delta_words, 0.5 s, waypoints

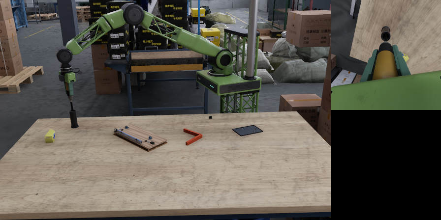R -596 631 1911, 0 100 0, 69 0 -73, 34. Base. Camera 845, -1 37 93, 100 3 0

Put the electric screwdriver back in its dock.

R right 1 down 52 away 1 tipaway 0 close 10
